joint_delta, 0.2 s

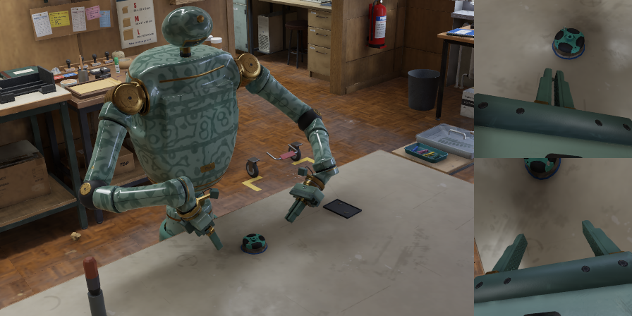R joints 31 40 -31 106 -147 108 92, 431 -199 864, 0 42 -91, 100 1 0, 90. L joints 40 41 -56 88 119 -58 108, 462 102 832, 6 -83 -56, -97 7 -22, 6. Torso joints 338. Base. Camera 1682 -1003 1797, -73 54 -41, 61 79 -4

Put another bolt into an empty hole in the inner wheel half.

R499500500501500500500500 L455426532458578533461499 B500500500
